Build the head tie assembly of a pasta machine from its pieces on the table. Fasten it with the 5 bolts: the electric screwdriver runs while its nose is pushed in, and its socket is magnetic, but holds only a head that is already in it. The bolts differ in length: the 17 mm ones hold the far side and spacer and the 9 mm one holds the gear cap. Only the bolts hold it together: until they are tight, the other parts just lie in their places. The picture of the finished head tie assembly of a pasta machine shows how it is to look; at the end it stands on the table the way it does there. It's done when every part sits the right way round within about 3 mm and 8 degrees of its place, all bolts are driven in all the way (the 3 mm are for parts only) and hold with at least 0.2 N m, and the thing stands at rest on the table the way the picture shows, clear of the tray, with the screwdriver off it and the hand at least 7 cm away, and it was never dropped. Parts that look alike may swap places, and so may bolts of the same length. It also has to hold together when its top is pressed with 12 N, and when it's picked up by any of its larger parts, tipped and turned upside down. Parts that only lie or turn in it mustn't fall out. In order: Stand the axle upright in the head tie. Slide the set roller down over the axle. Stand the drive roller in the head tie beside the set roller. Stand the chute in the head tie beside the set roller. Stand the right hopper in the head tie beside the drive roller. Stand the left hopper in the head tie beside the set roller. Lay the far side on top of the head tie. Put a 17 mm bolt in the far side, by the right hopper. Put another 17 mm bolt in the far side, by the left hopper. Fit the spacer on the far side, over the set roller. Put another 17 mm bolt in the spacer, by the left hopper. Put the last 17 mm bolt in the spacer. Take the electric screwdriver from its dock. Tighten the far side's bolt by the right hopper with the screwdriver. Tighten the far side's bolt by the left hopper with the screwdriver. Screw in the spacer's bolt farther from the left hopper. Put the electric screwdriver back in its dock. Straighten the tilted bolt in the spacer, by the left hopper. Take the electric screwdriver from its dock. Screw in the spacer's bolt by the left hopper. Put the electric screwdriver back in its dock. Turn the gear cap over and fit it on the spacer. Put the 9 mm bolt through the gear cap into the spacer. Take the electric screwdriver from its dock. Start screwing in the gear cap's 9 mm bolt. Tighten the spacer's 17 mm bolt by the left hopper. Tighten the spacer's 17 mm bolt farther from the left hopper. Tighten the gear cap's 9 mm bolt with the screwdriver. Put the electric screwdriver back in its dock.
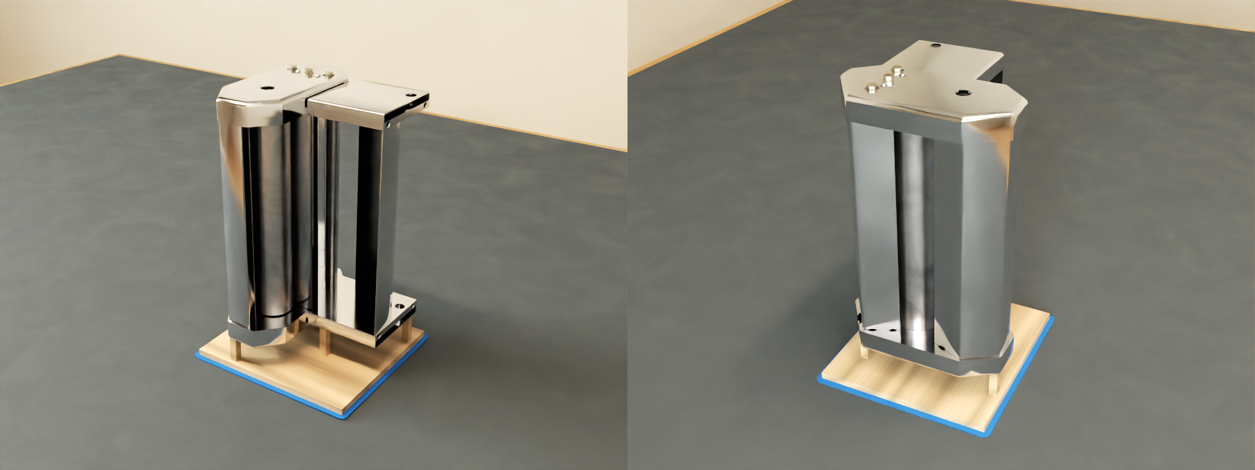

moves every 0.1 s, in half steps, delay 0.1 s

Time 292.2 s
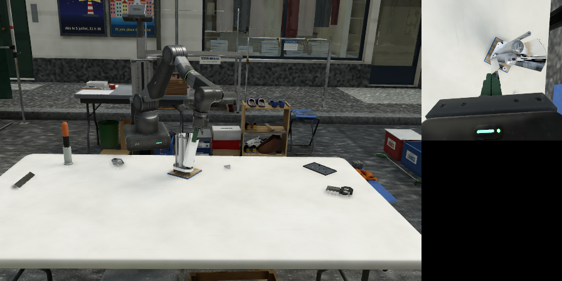C518 R485639680479597513497486599000e457545748

R498502502
R498502502
R498502502
R498502502
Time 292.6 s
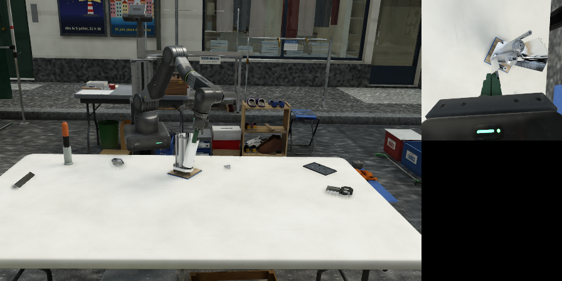C518 R485639680479597513497486599000e457545748

R498502502
R498502502
R498502500
R498498502
hold
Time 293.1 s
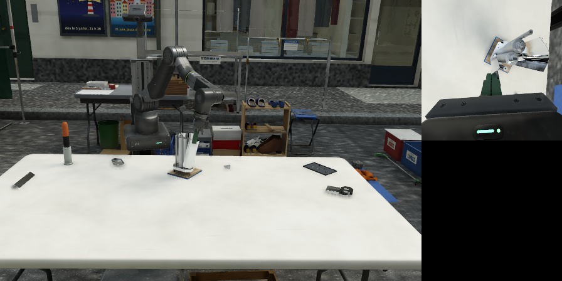C518 R485640680479597513497486599000e457546748

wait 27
R498498500
R498500500
R498502502
R500502502
hold
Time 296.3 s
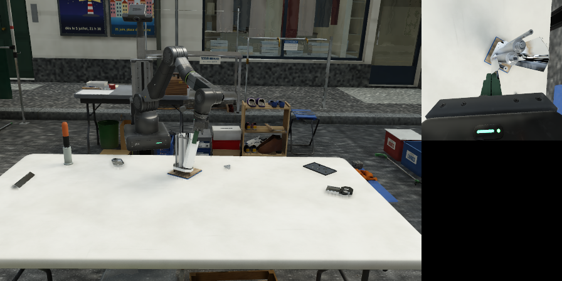C518 R485640680479597513497486599000e457546748

R498502500
R496502498
R494502496
hold
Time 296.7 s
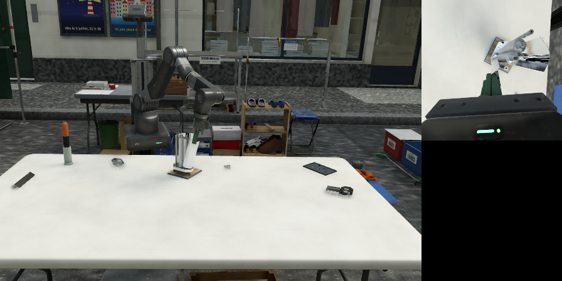C518 R485640680479597513497486599000e457546747

R498500500
R502500502
R504500504
hold
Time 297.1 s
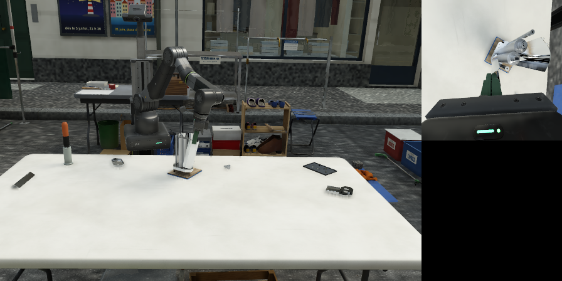C518 R485640680479597513497486599000e458547747

R498502500
R496502496
R494502496
hold
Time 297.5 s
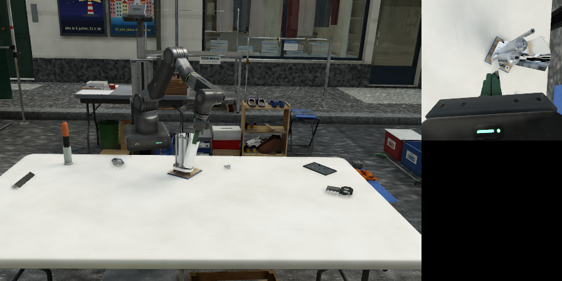C518 R485640679479597513497486599000e458547747

R498500500
R502500502
R504500502
hold
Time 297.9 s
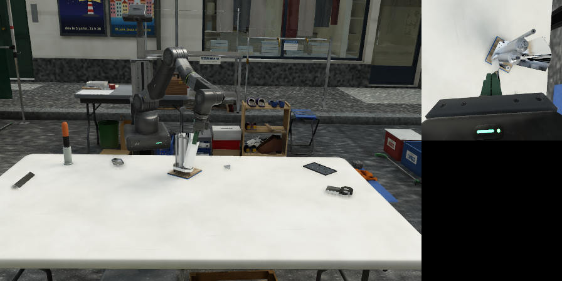C518 R485640679479597513497486599000e458547747

R500502498
R496502498498500498500
R492500500498500496500
R486500505496500494500
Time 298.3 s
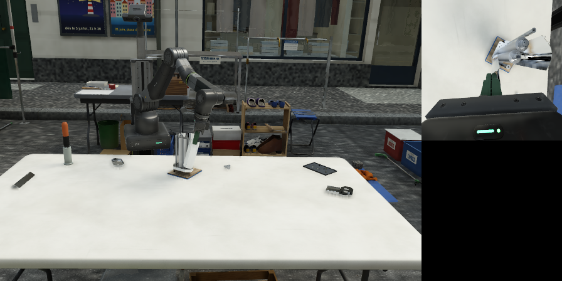C518 R485640679479597513497486599000e457547747

R483500511491500490500
R483500515491500488500
R485502517493500488500
R487502513493496490500
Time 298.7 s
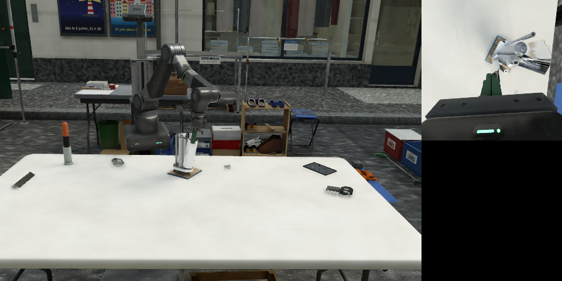C518 R482640681486599509496491599000e452541750

R486504509493492490500
R484504507494498492500
R484502507496510494500
R488502507498508496500
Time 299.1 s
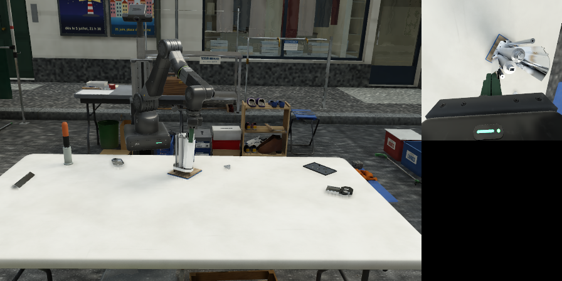C518 R480640682493600504495495600000e449537753

R494502504498494496500
R496502504496492498500
R492502506496506498500
R490502507496508496500
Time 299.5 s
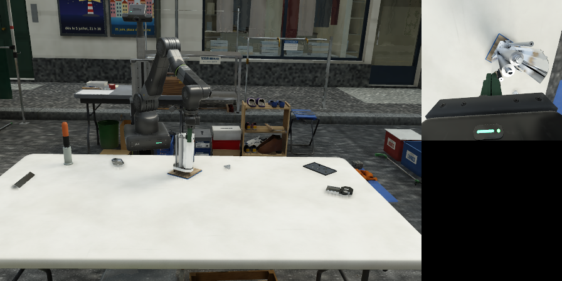C518 R479640683496600503494497600000e447535754

R492502504498494496500
R494502502498490496500
R492502504496502498500
R492500506496508498500
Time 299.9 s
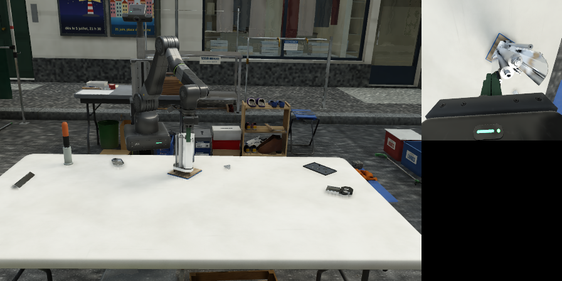C518 R478640683499600502493498600000e446534755

R496502504498502500500
R498502502
hold
hold
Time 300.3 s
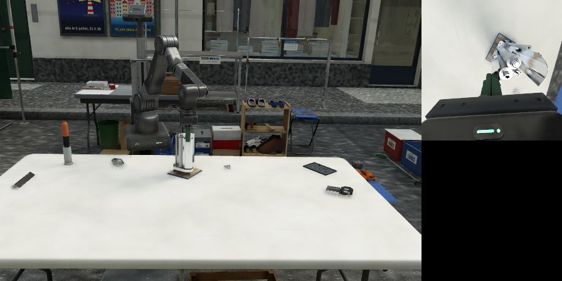C518 R477640684500600501496499600000e445533756

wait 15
R498502502500498500500
R498502502500496500500
R498502500498494500500
R498502502498502500500
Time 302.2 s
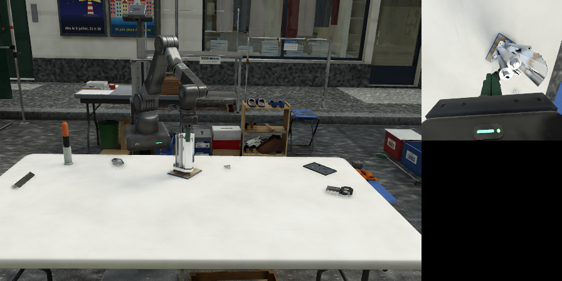C518 R477640684500600501494499600000e445533756

R496502504500510500500
R498502502500502500500
R498502500498492500500
R498502502498498500500
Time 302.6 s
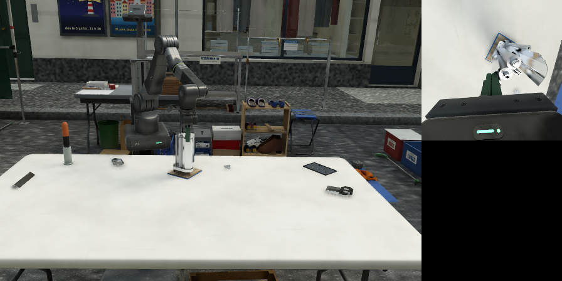C518 R477640684500600500494500600000e445533756

R496502504500508500500
R498502504500506500500
R498502502500498500500
hold
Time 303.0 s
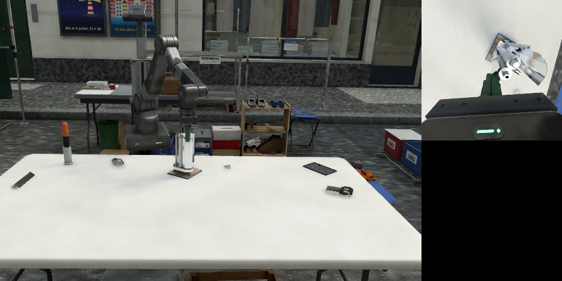C518 R477640684500600501497499600000e445533756

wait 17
R498500502
R498496502
R502496500500500504500
R510496495503500510500
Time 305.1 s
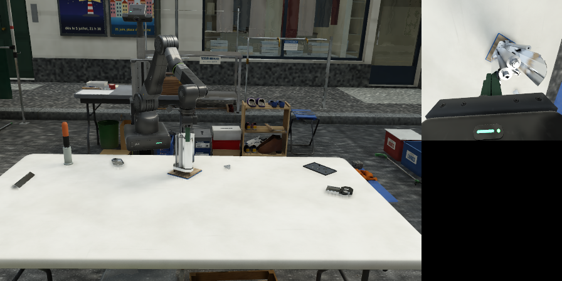C518 R477639684499600501496499600000e445533756

R516498493507498514500
R516498495509498514500
R516498495507500514500
R516498493507500514500
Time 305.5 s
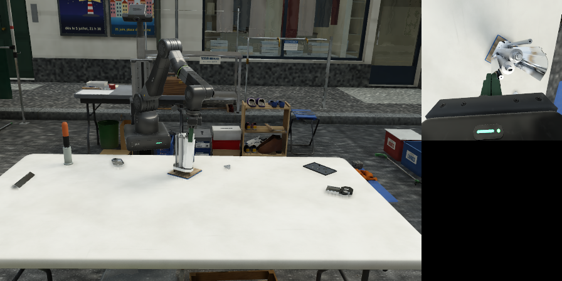C518 R481639682489599506495493600000e451538752

R516500493509500514500
R516500493509500514500
R510498495505498510500
hold
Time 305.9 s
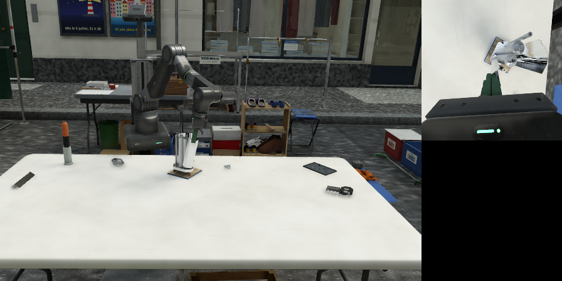C518 R484640681480597512496487599000e456544749

R498496502500500500500
R498498502
hold
hold
hold
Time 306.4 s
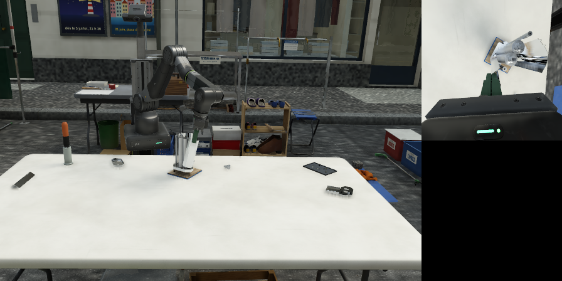C518 R484639681479597512495487599000e457545748

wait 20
R498500500502500502500
R496502498506502504500
R496504498506502504500
R496504500
hold
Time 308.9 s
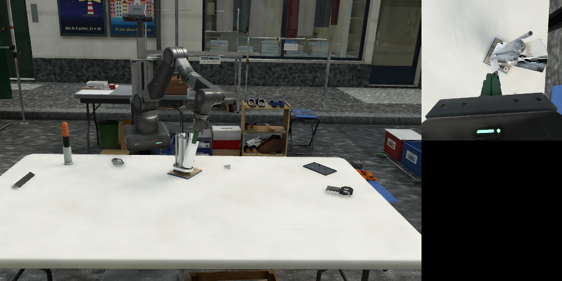C518 R484640680478596515497484599000e457547747

R498498502
hold
R496498502
hold
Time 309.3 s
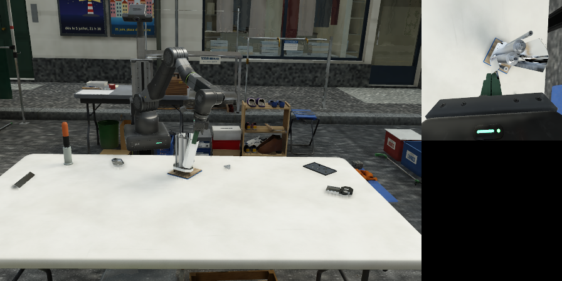C518 R484640680477596515497484599000e458547747

hold
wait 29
R496500502
R498502502
R498504502
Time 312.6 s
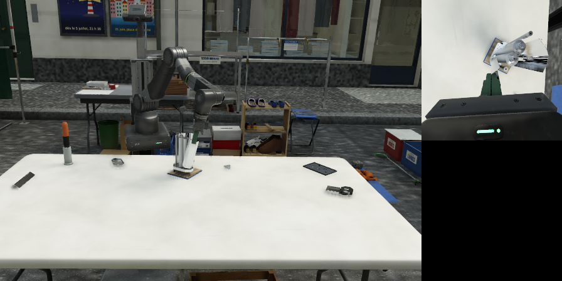C518 R484640680478596515497484599000e457547747

R496502500
R494502498
R492502498
R492502498
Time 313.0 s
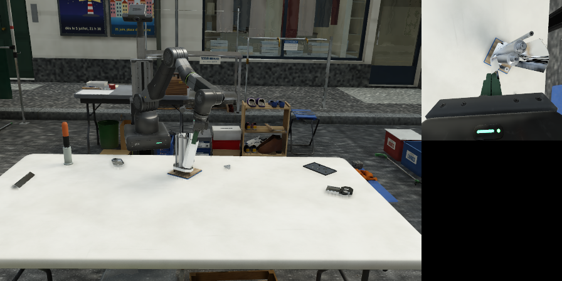C518 R484640680478596515497484599000e457547746

R496502500
R500502502
R504502504
R504502504
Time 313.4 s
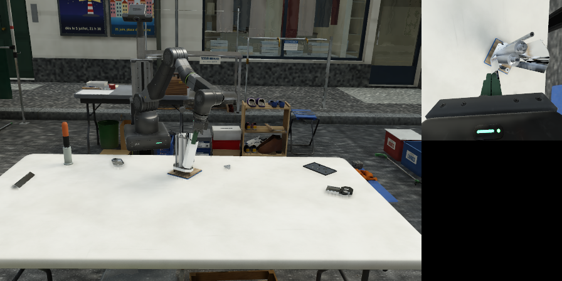C518 R484640679477596515497484599000e457547746

R502502502
R496502498
R494502496
hold
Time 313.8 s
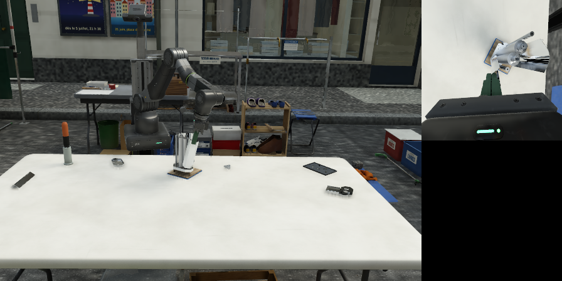C518 R484640679477596515497483599000e458548746

R498500500
R502500502
R504502504
R504502504
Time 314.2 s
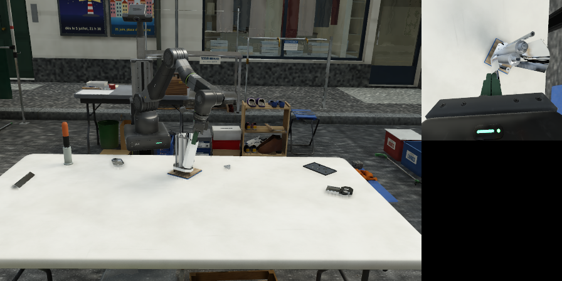C518 R484641679477596515497483599000e458548746

R500502500
R496502498
R492500500
R488500505498500496500
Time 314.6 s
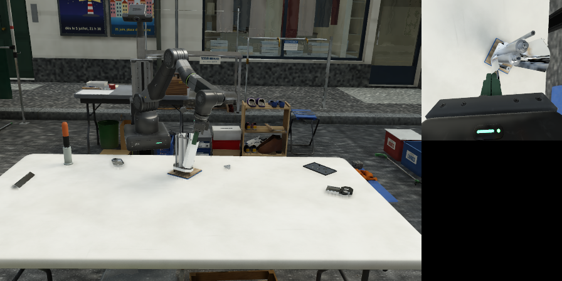C518 R484641679477596516497483599000e458548745

R484500509496500492500
R483500515493500488500
R485502517491500488500
R487504515493498490500
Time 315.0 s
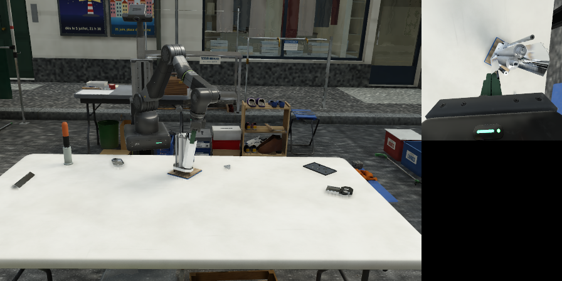C518 R482640681484598512496487599000e454544748

R487504511495494490500
R484504507496494492500
R484504507496506494500
R486504507496512496500
